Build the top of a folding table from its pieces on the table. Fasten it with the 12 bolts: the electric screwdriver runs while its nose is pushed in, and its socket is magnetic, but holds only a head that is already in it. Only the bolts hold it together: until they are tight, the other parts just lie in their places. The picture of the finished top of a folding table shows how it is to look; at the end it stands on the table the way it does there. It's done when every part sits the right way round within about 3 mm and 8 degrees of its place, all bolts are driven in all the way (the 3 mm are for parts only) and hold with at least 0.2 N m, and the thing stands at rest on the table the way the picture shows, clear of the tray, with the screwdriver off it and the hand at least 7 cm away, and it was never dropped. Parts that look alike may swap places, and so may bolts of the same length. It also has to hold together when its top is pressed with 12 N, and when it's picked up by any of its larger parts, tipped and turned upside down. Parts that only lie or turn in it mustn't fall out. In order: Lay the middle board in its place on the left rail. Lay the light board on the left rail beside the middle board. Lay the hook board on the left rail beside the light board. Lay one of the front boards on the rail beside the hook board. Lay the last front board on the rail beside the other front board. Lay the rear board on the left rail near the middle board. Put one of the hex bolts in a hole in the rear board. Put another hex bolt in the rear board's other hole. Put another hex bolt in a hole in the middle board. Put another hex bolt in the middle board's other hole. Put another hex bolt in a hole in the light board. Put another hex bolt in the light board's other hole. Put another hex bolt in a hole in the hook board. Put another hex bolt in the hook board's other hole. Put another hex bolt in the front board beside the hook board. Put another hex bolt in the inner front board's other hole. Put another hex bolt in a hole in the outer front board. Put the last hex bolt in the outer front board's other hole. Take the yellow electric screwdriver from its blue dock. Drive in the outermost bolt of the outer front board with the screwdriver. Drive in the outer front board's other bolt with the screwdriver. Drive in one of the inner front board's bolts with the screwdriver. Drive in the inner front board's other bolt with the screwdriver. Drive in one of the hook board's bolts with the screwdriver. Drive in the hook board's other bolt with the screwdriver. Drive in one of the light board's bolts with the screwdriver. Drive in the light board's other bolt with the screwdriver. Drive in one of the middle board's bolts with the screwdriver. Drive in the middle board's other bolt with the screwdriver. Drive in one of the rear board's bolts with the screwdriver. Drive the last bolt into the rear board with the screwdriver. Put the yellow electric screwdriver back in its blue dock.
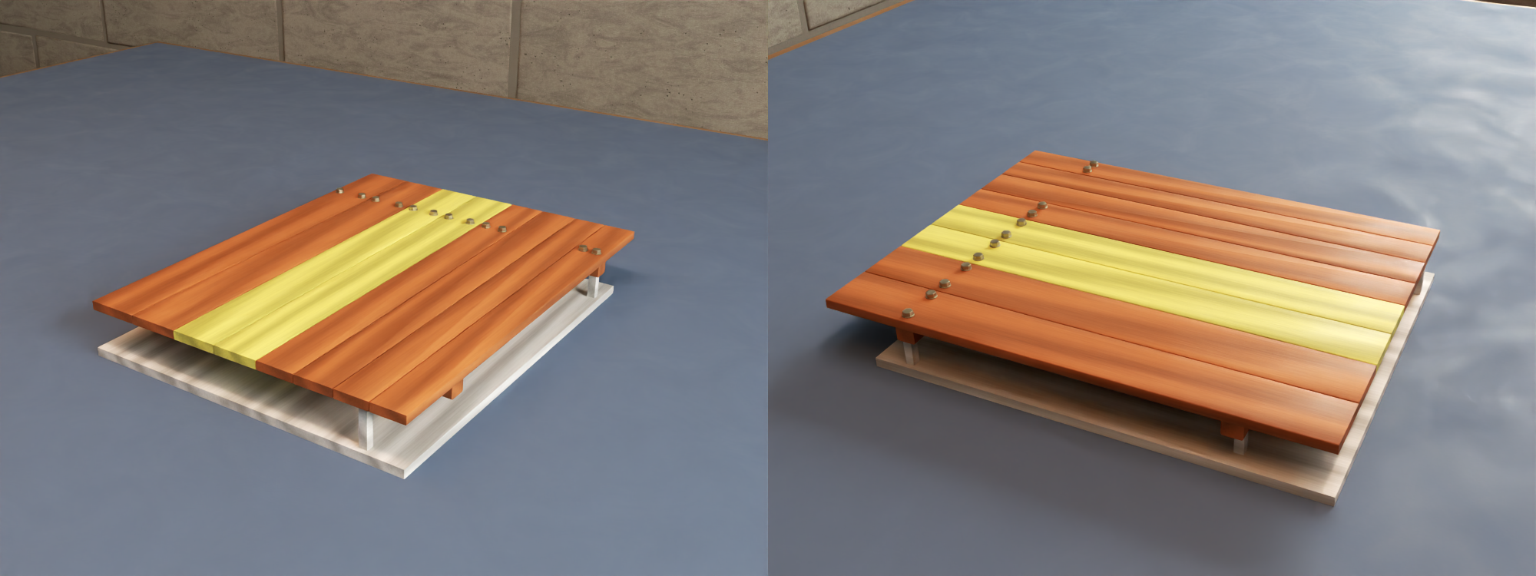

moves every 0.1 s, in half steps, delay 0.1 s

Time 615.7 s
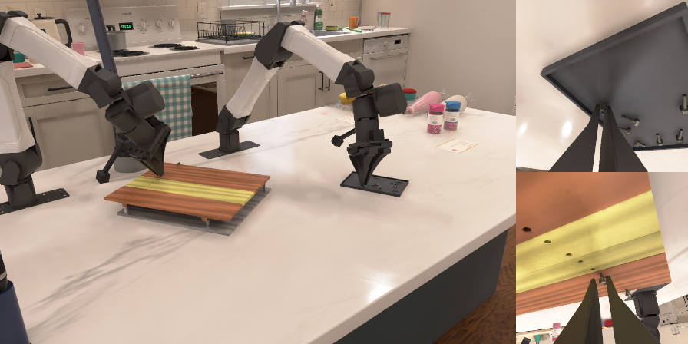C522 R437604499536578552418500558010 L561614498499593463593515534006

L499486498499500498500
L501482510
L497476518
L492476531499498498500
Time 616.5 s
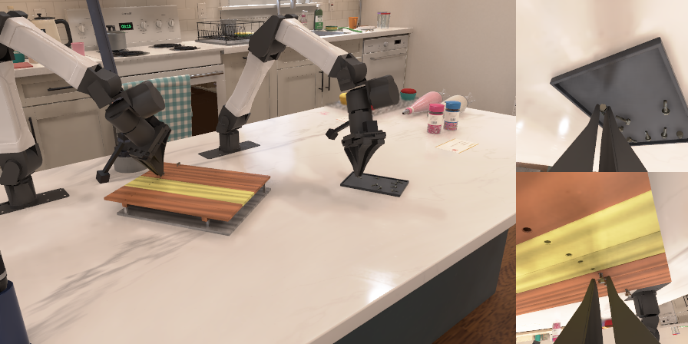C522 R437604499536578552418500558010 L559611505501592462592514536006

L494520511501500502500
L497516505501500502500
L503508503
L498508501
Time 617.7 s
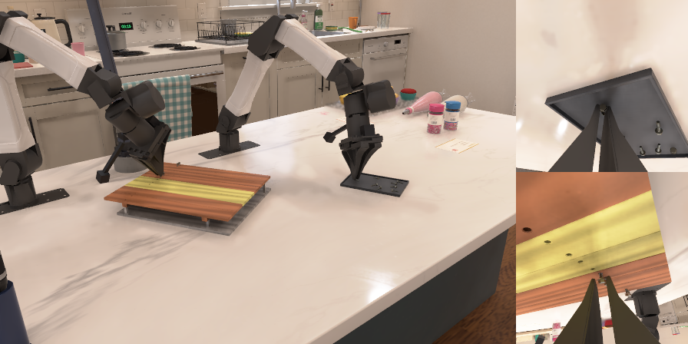C522 R437604499536578552418500558010 L558614507500592462592515536006

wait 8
L502496499
L502492499
L503488500502498499500
L505488496510494502500
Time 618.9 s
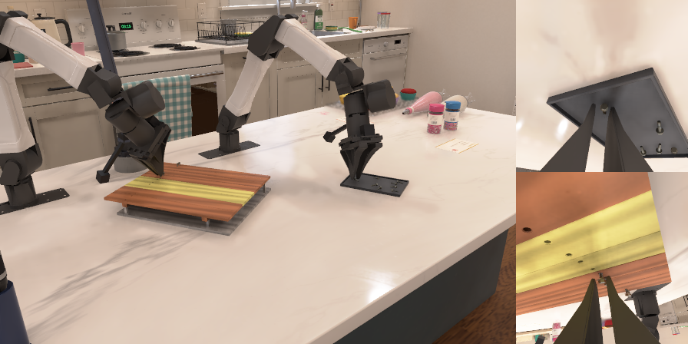C522 R437604499536578552418500558010 L558614507500592462592515536013

L508490491520490504500
L510490487527488503500
L505492490528486505500
L502496493527486503500
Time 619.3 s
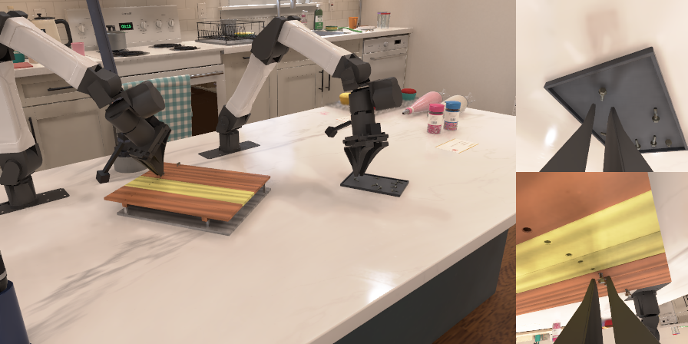C522 R437604499536578552418500558010 L560611505500597475589512544013

L502500496523488502503
L500498497518490500500
L502498496514492498497
L503498497509496498500
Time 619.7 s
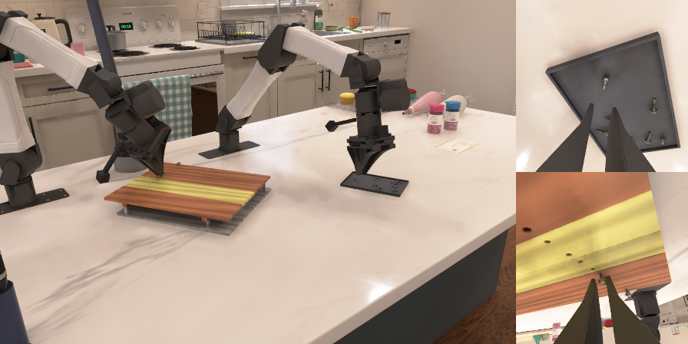C522 R437604499536578552418500558010 L559611505499599488585507552016

L503502497504498499500
L502504499503498500500
hold
hold
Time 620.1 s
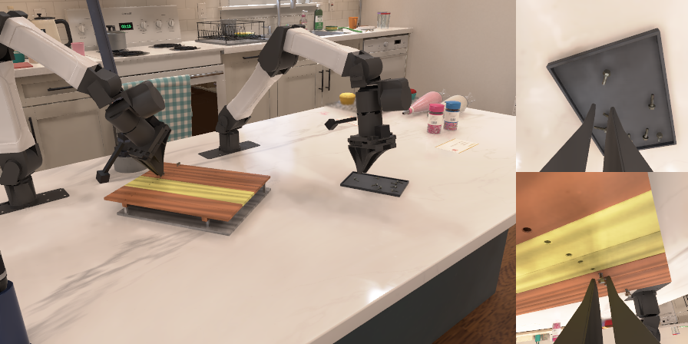C522 R437604499536578552418500558010 L560610504500600492584504554013

hold
hold
hold
hold
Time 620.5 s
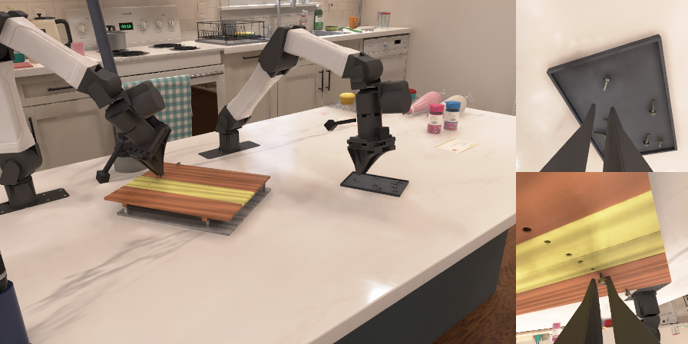C522 R437604499536578552418500558010 L561609504501600491584504554013

hold
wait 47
L495510504503500500500
L496504501500504500500
L499500498497506500500
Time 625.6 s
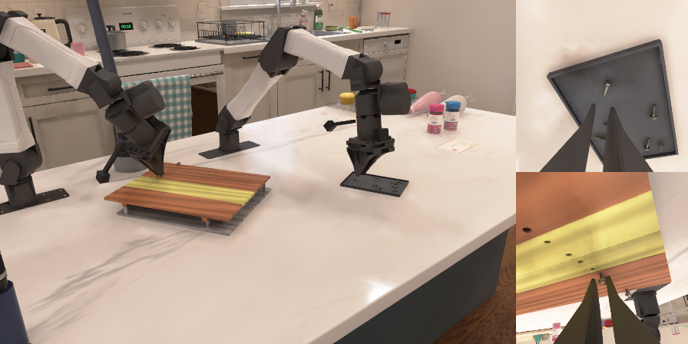C522 R437604499536578552418500558010 L560610504501600491584504554013

L502502499497506500500
L499510498500508500500
L499512498
L501514502
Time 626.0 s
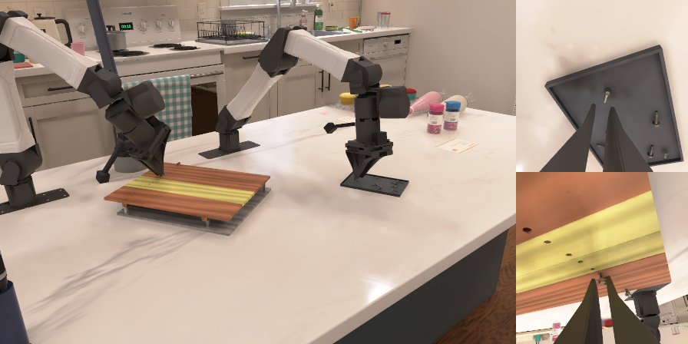C522 R437604499536578552418500558010 L560611504500600491586505550013

L497514500498502501500
hold
hold
hold
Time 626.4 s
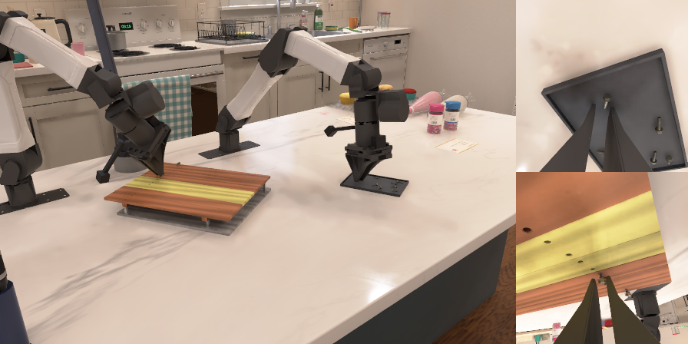C522 R437604499536578552418500558010 L560613504500600491587505550013

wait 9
L500502500
L497506500
L496506498501500502497
L500506503501500502500
L498504501501500502497
L496504498
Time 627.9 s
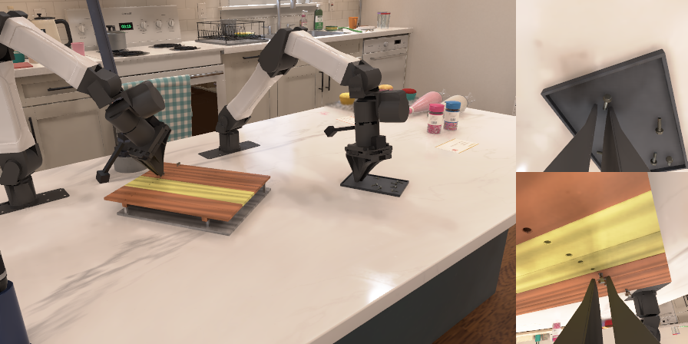C522 R437604499536578552418500558010 L560614505500600491587505550006

L498504501500500500497
hold
hold
hold
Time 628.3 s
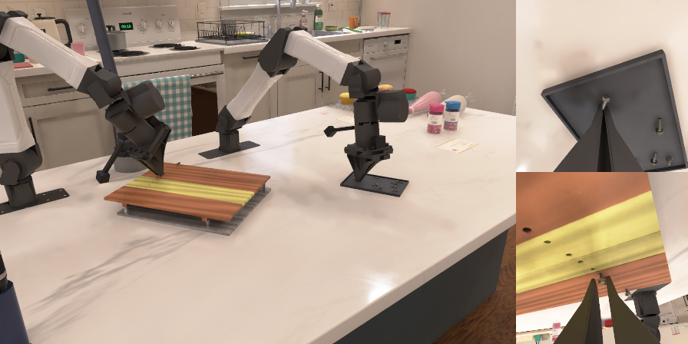C522 R437604499536578552418500558010 L560614505500600491587505550002

L498504501501500502500
hold
hold
hold
L500504500
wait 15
R500500500 L500502500
R502504499 L502500499
L500500497500502500500
R500500500 L500500497
R501492502 L500494500500500500500
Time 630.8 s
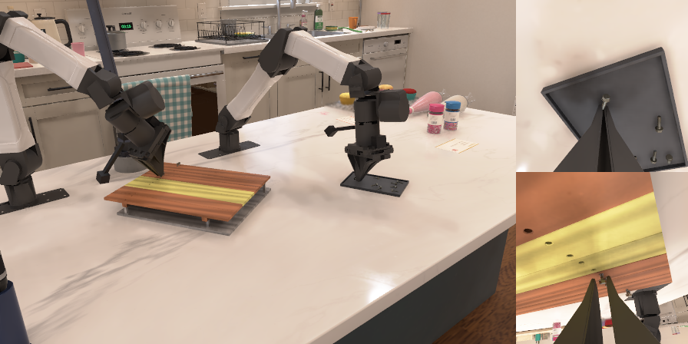C522 R438604499537577551418501558010 L560613504500600491587505549002

R504482502499500498500 L497486500
R519476497495504494500 L486480499498494504500
R537474494490506488500 L472472495497488508500
R563472491484510482500 L451460489493480514500
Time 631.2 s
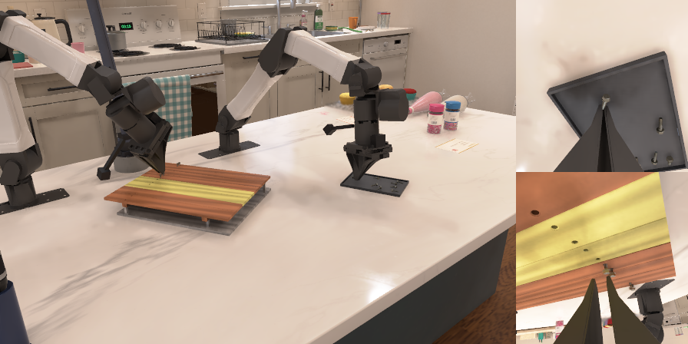C522 R439601499539578549419503559010 L558612504498600491586507551002

R586464487479516473530 L430454483489472520500
R599460483480522467500 L412454481488462529500
R602456486481526463500 L398460480492456536500
R604454489483528462500 L391460483496454541500
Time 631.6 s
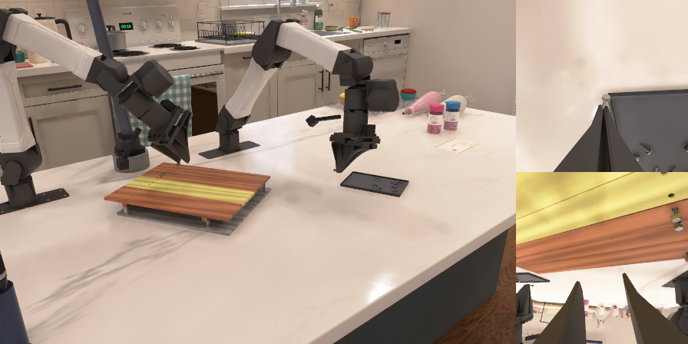C522 R456594496559574534430526566040 L545604501486597481570523567002

R607454495487530461500 L387456489499452545500
R610456503492536457500 L386450493502452548500
R610460508498540454500 L385446496506452550500
R604466516502538456500 L389442500507454552500
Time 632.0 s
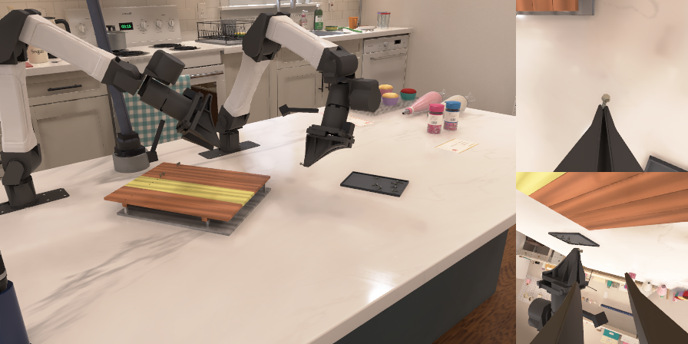C522 R477585495582556512457547577040 L524597497466590471536541584002

R594474517506534461500 L396440505510456552500
R576484514505524469500 L410444509513460549500
R556494510504516480500 L423452508514466544500
R537502503502508490500 L444466506512476532500
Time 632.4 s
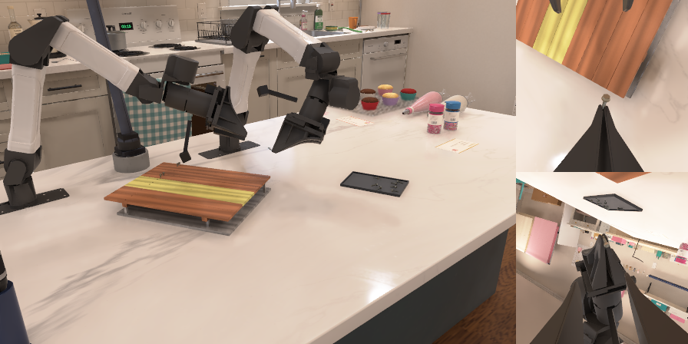C522 R493581498594534495486551585040 L506587497449578463497541591002

R523506496 L463476506508486522500
R511506498 L480484504
R506502500500500500500
L493494504503498503500
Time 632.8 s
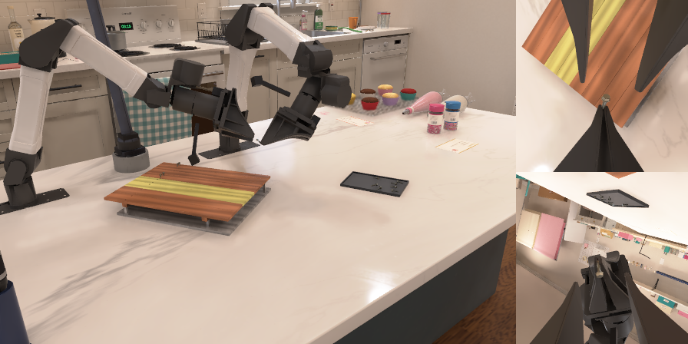C522 R497582498594532493489551585040 L501583497443573461484536592002

hold
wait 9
R504502499
R509500498499500498500
R512500495497502497500
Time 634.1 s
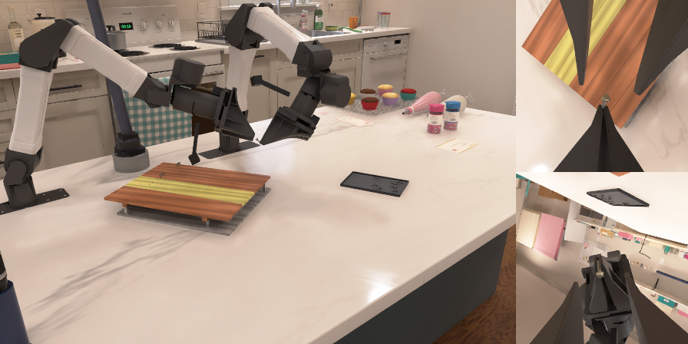C522 R497582498594532493489551585040 L501583497443573462483536592002

R513504494497502497500
R513506491497502497500
R512504495
R510502497
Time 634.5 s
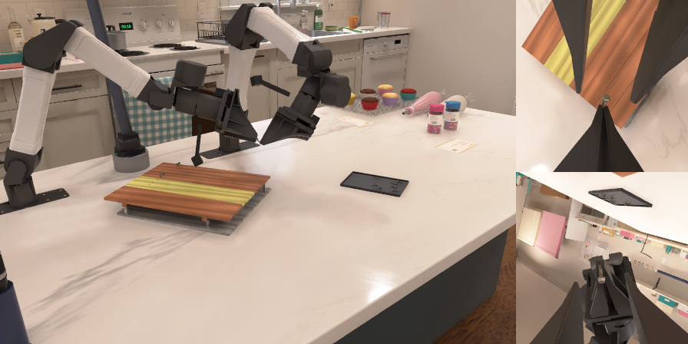C522 R499583497595531492490552585040 L501583497443573462483536592002

R507500496499500498500
R505498496
hold
hold
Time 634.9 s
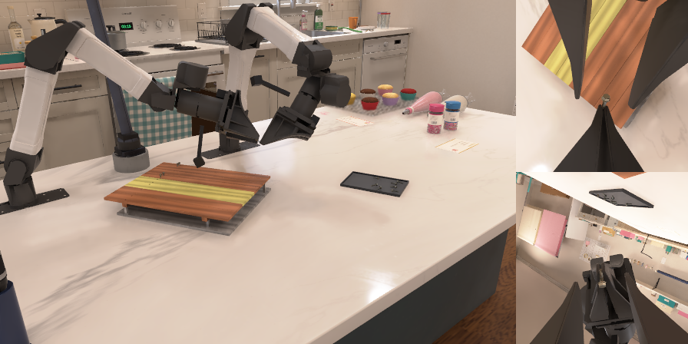C522 R500583497595530492490553584040 L500583497443573462483536592002

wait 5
R503498497
R503496500
R503496497500500497460
hold
R501498502
hold
hold
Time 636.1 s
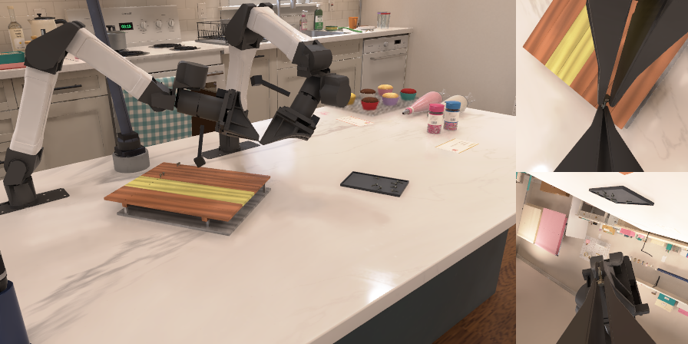C522 R500582498595529493490553584006 L500583497443573461483536592002

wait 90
L494496502501500502510
hold
hold
hold
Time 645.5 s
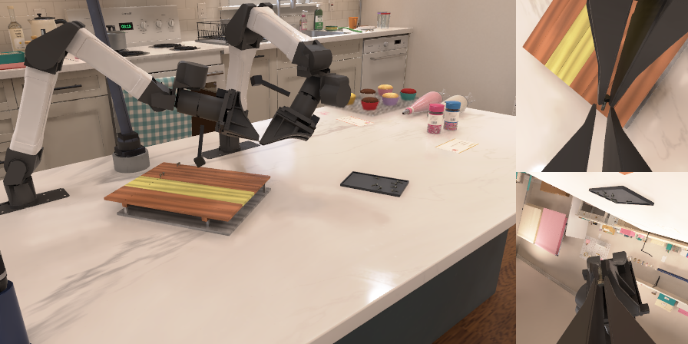C522 R500582497595530492490553584006 L500583497443573461483536592012

R497496500 L500496506
R491490505500498500500 L505496509
R479490500497496505500 L518498508499504496500
R465496493493492514500 L537500503497506487500
R450502488490486525500 L557514496490512477500
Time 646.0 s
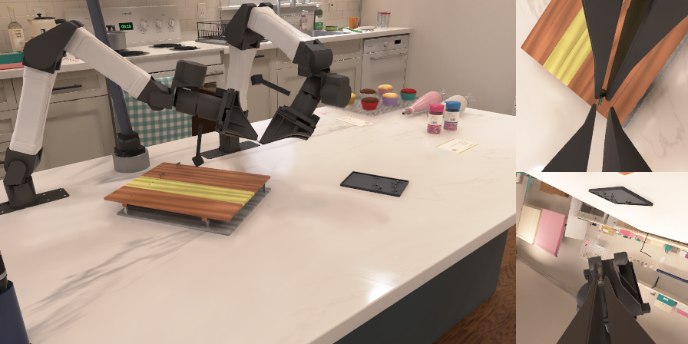C522 R498582498595531494488553584006 L502583498443573462484536592012

R436508489486478539500 L576532490487518466500
R417514487484472548500 L592548487486524456504
R403520488486468554500 L602556484487526451500
R392522490493468556500 L608556481488528449497
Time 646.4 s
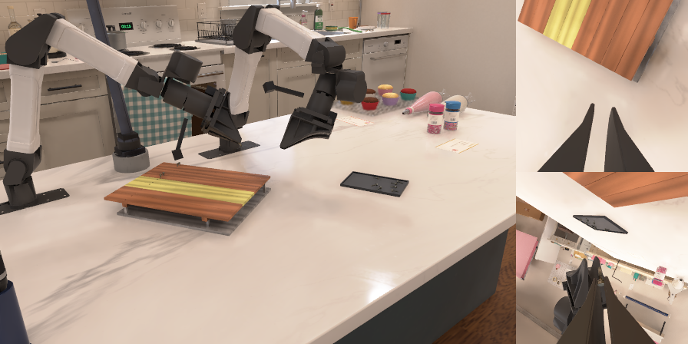C522 R487584496585552502465555576006 L515588497455581461503544590016

R388524493497470555500 L612552483490526451500
R387524497502472551500 L615550486491526453500
R385526501505474551500 L613552490494524453500
R386522506508476549500 L611550491496524453500
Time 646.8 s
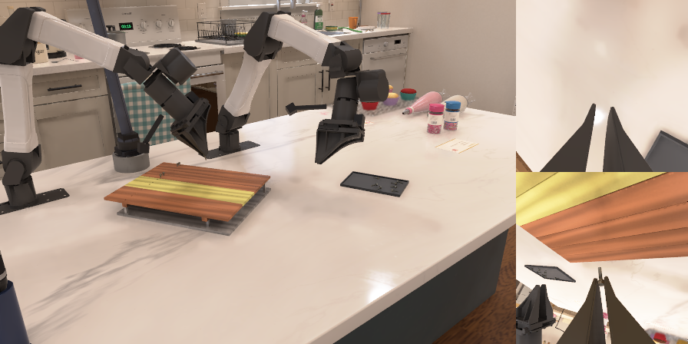C522 R464591494556581515431537562006 L536598493476589462534545583013

R385520507512478548500 L614546492501524452500
R400516507513484539500 L618540493501522452500
R421516507512488529500 L619536498504522452500
R450518506508492519500 L612532501505520456500
